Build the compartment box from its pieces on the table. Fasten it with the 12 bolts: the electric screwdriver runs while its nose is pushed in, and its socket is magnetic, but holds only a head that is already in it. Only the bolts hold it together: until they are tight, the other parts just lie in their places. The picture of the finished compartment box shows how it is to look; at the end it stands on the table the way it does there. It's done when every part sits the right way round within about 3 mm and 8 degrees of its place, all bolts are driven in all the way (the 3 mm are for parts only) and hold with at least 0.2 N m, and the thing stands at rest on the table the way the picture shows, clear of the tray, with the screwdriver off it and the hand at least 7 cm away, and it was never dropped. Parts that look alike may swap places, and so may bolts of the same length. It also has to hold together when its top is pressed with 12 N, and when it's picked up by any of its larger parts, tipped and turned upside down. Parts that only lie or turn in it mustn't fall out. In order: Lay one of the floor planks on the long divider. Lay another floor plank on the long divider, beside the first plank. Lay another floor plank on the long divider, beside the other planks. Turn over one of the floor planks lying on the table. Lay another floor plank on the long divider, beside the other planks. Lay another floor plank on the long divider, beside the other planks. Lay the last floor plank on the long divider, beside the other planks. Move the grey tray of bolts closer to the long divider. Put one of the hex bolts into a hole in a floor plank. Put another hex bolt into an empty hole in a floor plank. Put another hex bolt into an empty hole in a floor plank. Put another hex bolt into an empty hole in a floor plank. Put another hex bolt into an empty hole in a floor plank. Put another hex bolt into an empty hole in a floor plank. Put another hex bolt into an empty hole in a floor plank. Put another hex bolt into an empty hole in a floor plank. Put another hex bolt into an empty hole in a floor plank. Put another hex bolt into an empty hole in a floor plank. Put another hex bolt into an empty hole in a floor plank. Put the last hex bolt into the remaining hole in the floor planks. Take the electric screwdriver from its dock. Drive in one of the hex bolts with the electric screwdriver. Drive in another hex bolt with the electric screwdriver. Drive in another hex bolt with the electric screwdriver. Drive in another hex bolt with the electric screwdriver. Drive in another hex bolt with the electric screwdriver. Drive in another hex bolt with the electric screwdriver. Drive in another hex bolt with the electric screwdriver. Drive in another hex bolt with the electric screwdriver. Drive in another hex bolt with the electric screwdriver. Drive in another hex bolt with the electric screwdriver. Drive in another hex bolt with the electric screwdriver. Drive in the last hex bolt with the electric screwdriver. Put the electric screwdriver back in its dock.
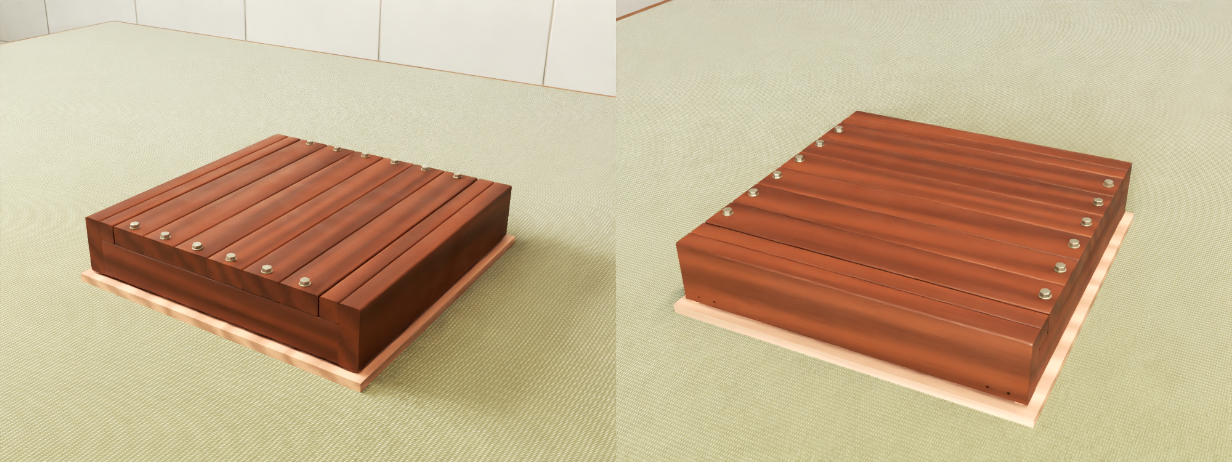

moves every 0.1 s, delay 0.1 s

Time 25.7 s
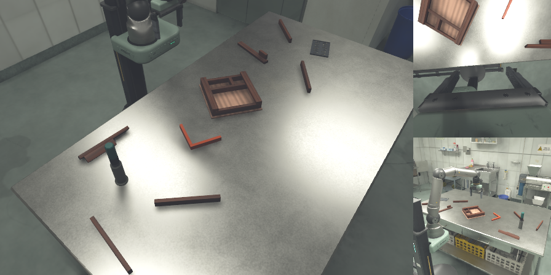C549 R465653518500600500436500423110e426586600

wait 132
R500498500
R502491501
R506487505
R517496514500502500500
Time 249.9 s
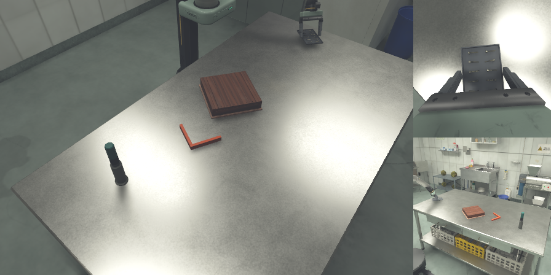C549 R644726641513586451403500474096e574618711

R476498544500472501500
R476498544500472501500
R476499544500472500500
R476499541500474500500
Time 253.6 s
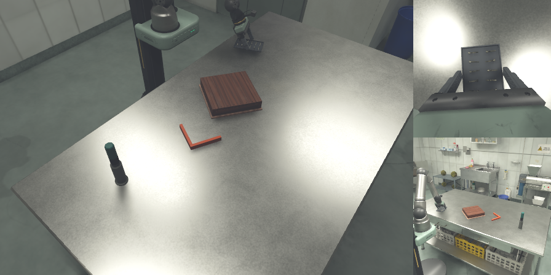C549 R561726616548587486470501405096e492597646

hold
hold
hold
hold
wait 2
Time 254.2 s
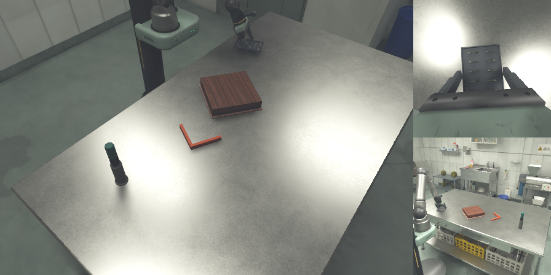C549 R561726616548587486470501405096e492597646

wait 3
R499498500
R498500498
R498504497
R499508498
R500509501499500500500
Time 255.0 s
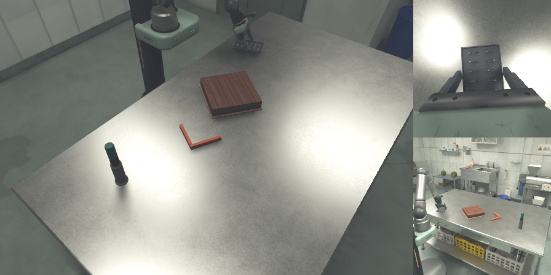C549 R560727615548587485469501405096e493598646

R499508500
R499506501
R499502500
hold
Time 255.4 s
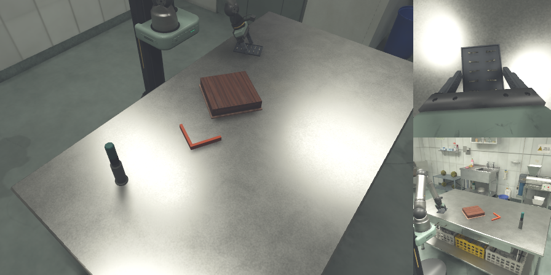C549 R561732615548587485469500405096e498601648

hold
hold
R500500500500500500514
hold
hold
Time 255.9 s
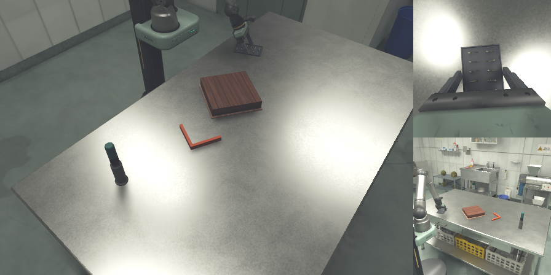C549 R561732615548587485469500405110e498601648

hold
hold
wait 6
R500497500499499500500
R500489501498498501500
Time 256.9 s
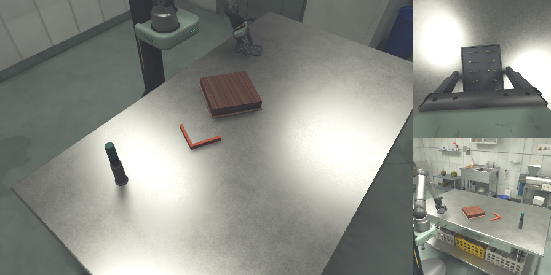C549 R560732615548587485470500405110e498601648

R500485503494495505486
R501488506487488511500
R502492510482482516475
R502494511481480518500
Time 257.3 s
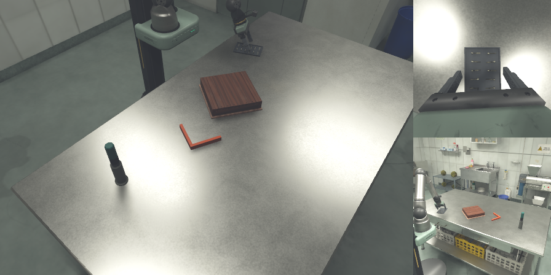C549 R561727617542589480480488403096e494598651

R502495511481480520487
R503495510482479521500
R503494510484479522488
R502494510485480523500
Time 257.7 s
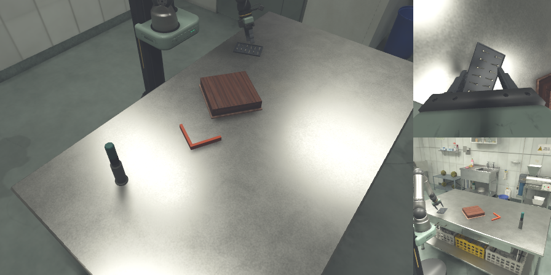C549 R562724622522590463524458412058e496600654

R502494511486480524487
R502494511487480525500
R501494511489480527487
R502494511490481527500
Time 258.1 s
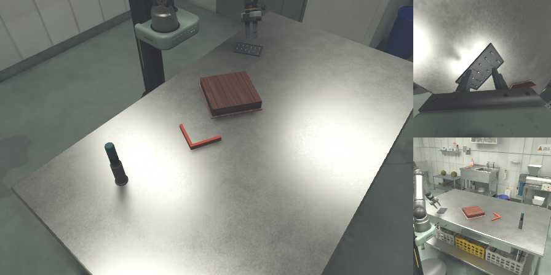C549 R563722626505586450560457432045e501603656

R502493511491482527488
R502493511492483528500
R502494510493485526494
R502495508496489520500
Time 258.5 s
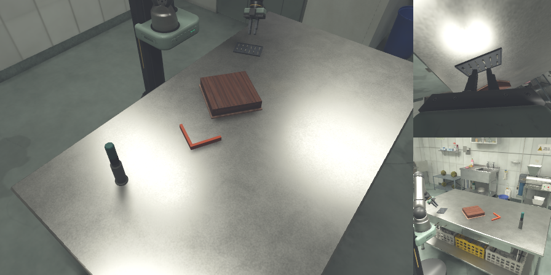C549 R564719631484575436591486461014e511612659

R501497505498493513500
R500499501499497506500
R500500500
hold
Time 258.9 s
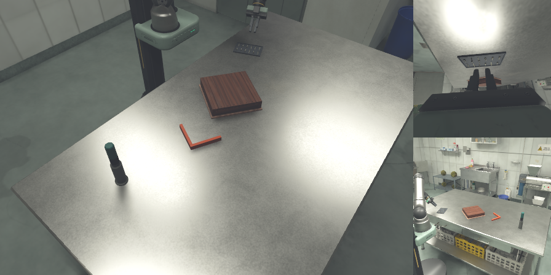C549 R564718633478570432595500469014e513614660

hold
hold
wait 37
R500503497497499501500
R500510489490497502500
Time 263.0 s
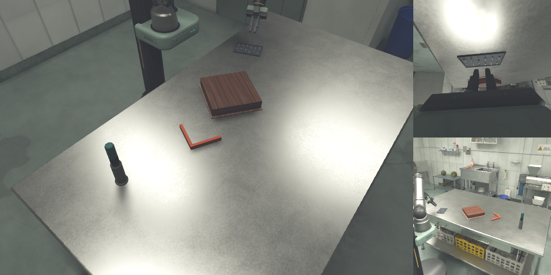C549 R564718633478568431595500470014e513615660

R499517481483495504500
R498521477480495505500
R499520478481495505500
R499516484487497504500
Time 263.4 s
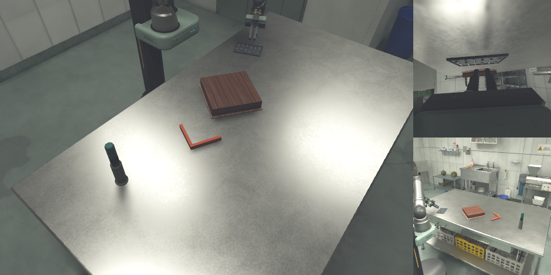C549 R563726623480546413597499477014e522627667

R499513491493498502500
R498510495
R499508498499500500500
hold
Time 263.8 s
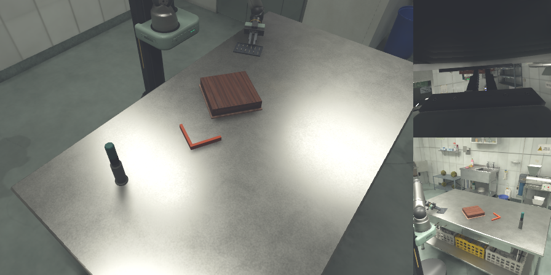C549 R563731621480540410598500478014e525632669

R500501499
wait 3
R500501500
R500502500
hold
hold
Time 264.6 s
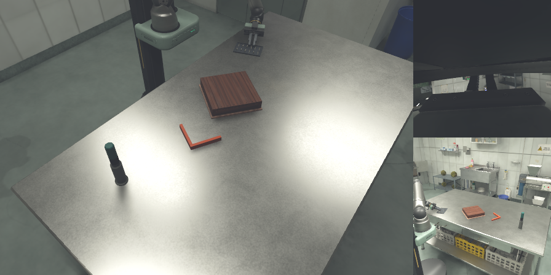C549 R563731620480539410598500478014e525633669

hold
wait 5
R500502500501500500493
hold
hold
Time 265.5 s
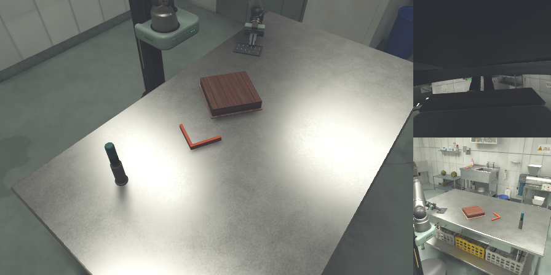C549 R563731620480539410598500478007e525633669

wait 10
R500501500
R499494497502500498500
R497487491504501495500
R492487477508503488500
R487491465513505482500
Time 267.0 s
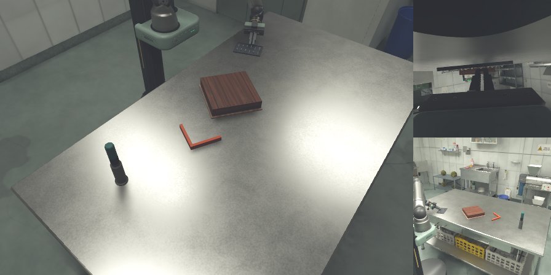C549 R562728619481543412597497477007e523628667

R485492459516506479500
R485492459517507479500
R485493459518508479500
R485492459518509480500
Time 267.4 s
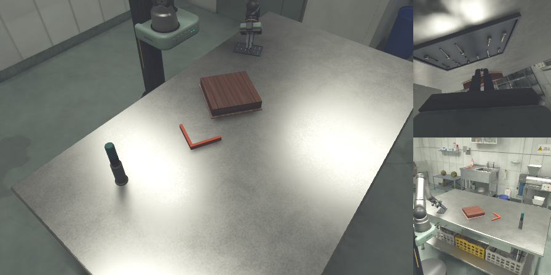C549 R556725602490565425591475466007e511612653

R485491459518510481500
R485492459519511482500
R486492460519511484500
R486491461519512485500
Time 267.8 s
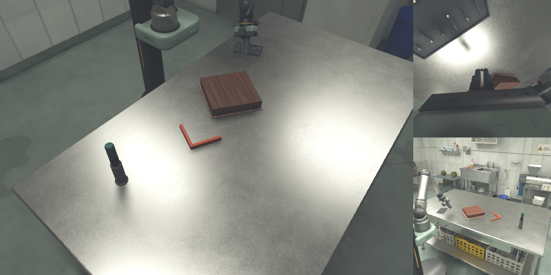C549 R549721582503587450572463441007e493600633

R486490460520512485500e465494457
R486490459520512486500e466498457
R487490460521513487500e468503457
R487490461522513488500
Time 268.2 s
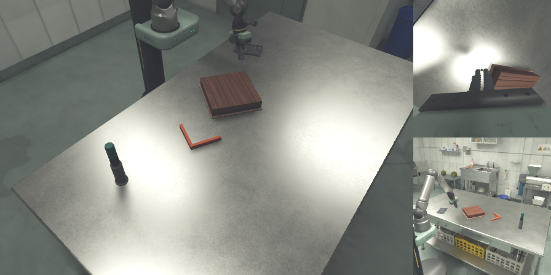C549 R543716564516596475551471419007e478599615

R487490462522512488500
R488492465521511490500
R492501477514508494500
R497511490506504498500
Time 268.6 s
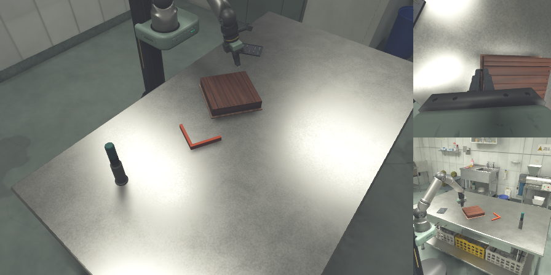C549 R537712548529596501531491405007e466605598

R500510498502501499500
hold
hold
hold
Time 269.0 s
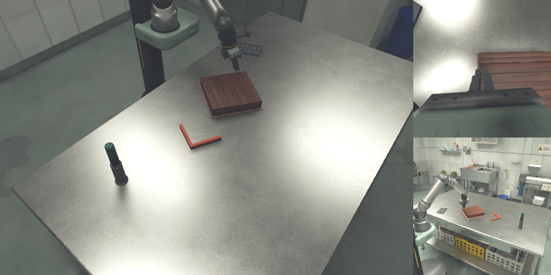C549 R537715547531595503529494405007e466606596

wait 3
R499501500
R499503500
R498504499
R499505499
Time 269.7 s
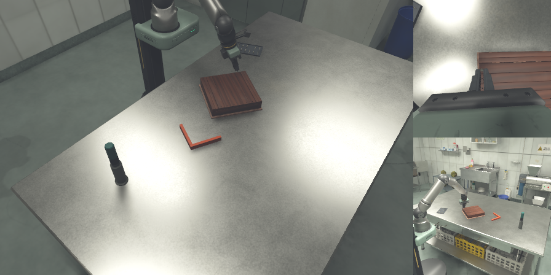C549 R537716547531595503529494405007e466606595

R499505499
hold
R500503500
hold
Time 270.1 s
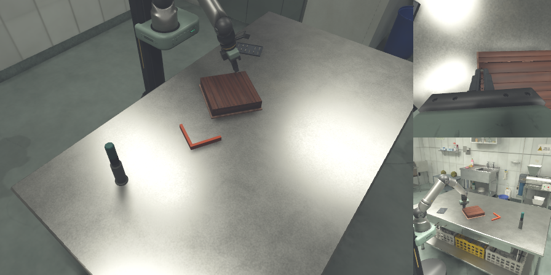C549 R536717546531595503529494405007e466607595

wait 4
R499500500
R500498500
R500496500
R501497500
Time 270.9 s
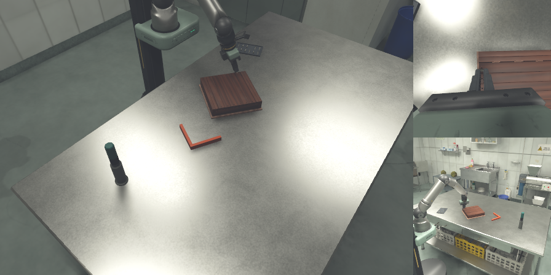C549 R536717546531595504529494405007e466607595

R501501500
R501504500
R500503500
R500502500
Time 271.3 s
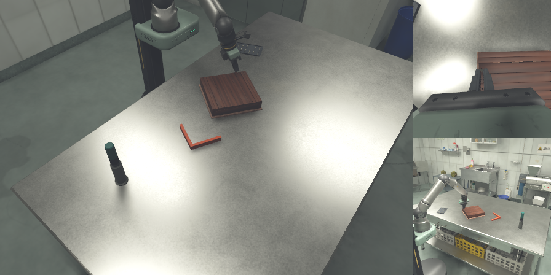C549 R537717546531595504529494405007e467607595

hold
hold
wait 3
R500501500
R500504500
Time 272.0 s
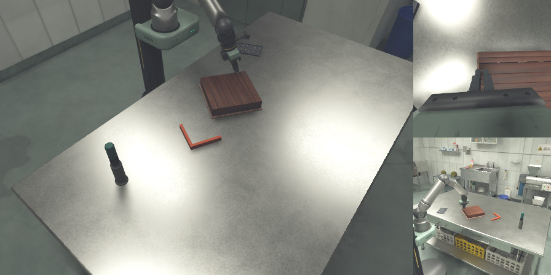C549 R537718546531595504529494405007e467607594

R500507500
R500507499
R500505500
R500503500
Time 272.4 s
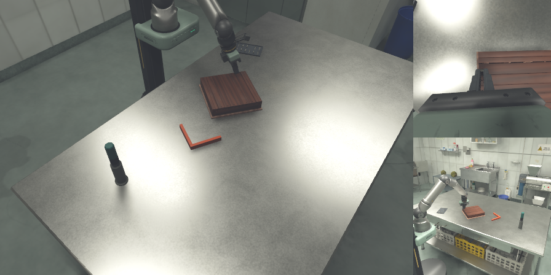C549 R537720546531595503529494405007e467608593

R500501500500500500505
hold
hold
hold
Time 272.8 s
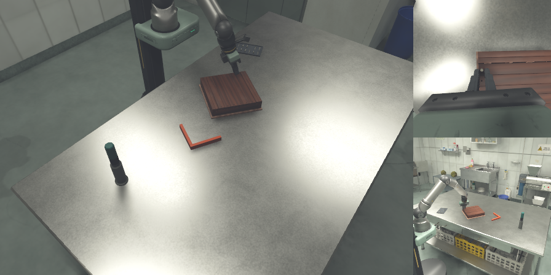C549 R537721546531595503529494405012e467609593

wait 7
R500499501
R501493504498499501500
R504488510495497503500
R509494525489493507500
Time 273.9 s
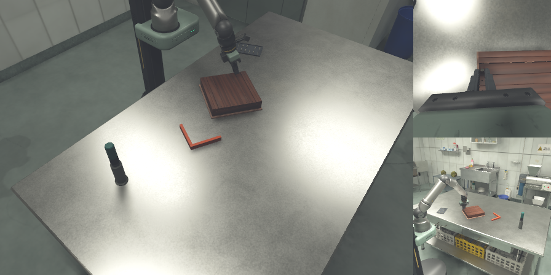C549 R537719547530596502530492405012e468606597

R513503537484489510500
R515507543481488513500
R514508542481488514500e536492546
R515507542482488514500e531497541
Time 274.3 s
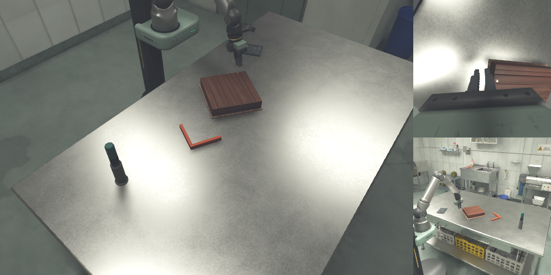C549 R543720563515597482548477415012e482600615

R515506541483488515500
R516505543483488516500
R515505544483488517500
R515505544483489518500
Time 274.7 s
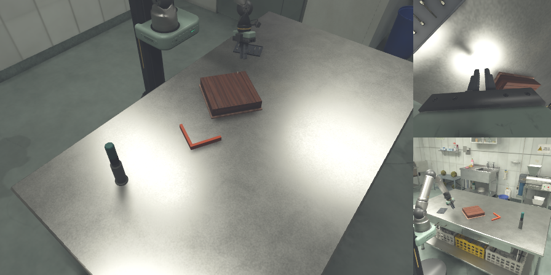C549 R548722580501592462566470431012e493601630

R516505544484489519500
R516506544485490520500
R516506544485491521500
R516506544486491521500
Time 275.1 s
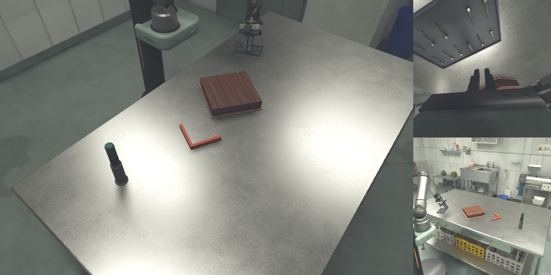C549 R555724599485578439584477450012e508609646

R515505542488492520500
R512504533490495517500
R509503524493497512500
R504501513496498507500
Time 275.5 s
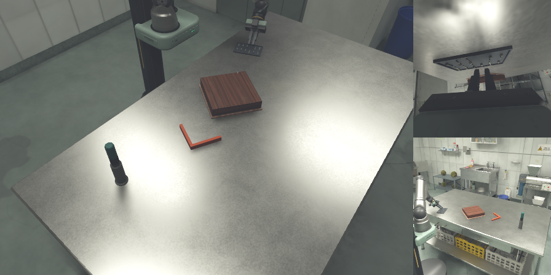C549 R562727617473559424593495463012e520623659

R501500504
hold
hold
hold
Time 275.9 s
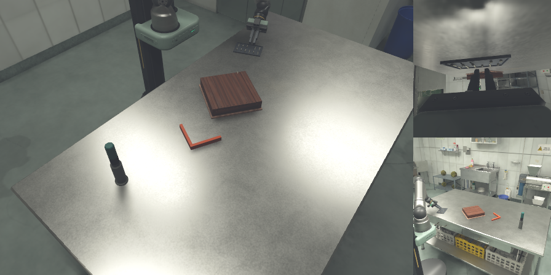C549 R563727620471554421594500465012e522626662

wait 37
R499501498499500500500
R496502487493500502500
R493504478489499504500
R493506480490499504500
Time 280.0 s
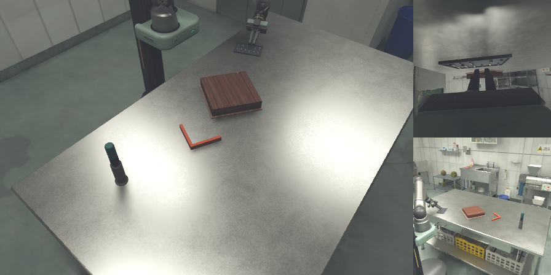C549 R562727617470550419594499465012e523627663

R494506486493500503500
R497508492496500501500
R499508495
hold
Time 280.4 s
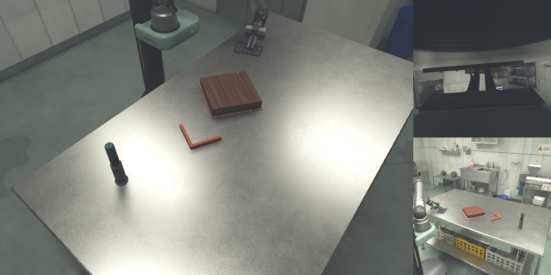C549 R560730611469540414594499465012e526633664

hold
hold
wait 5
R500501500500500500495
hold
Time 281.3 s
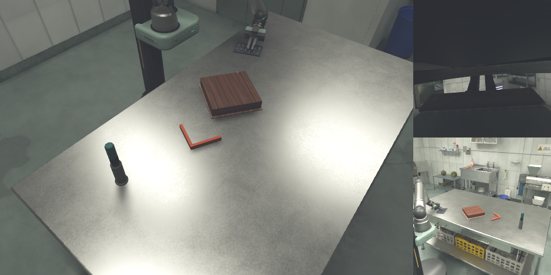C549 R560731610469539413594499466006e527634664

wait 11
R499501500501500500500
R498495497502501497500
R495487491502502493500
R490485479504505483500
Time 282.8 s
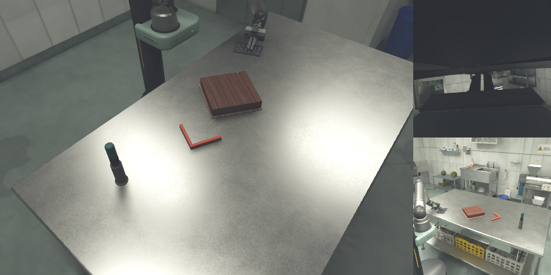C549 R559730610469540414594498465007e526632663

R484489467508509473500
R481491460510512468500
R481491459511513468500
R482491460511515469500
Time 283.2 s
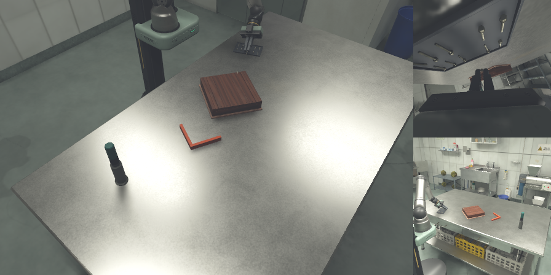C549 R553725597477559422583470452007e516617654

R481490461512517470500
R481490461514518471500
R482490461515518472500
R483490460515520474500
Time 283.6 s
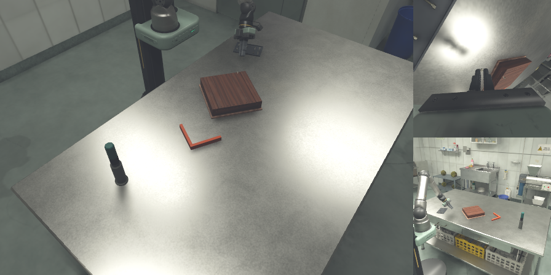C549 R545721579492579440548450428007e500604642

R483490460517521475500
R482489460518521477500e462490460
R481489461519522478500e464494462
R483490462520522480500e467499462
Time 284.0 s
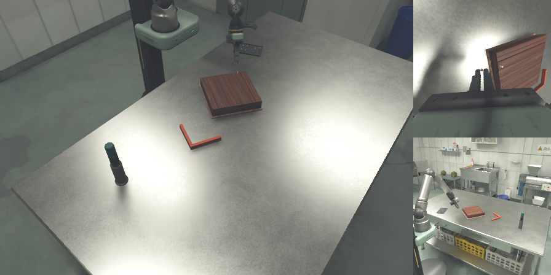C549 R537716561509592461503461408007e484597626

R485491463520521482500
R490499475515515488500
R495509488508508494500
R499510497
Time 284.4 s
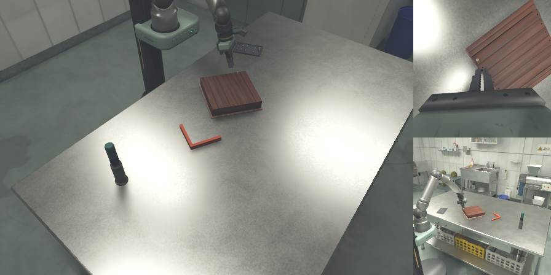C549 R530713546524595482468490406007e472598610

R499505499
hold
hold
hold
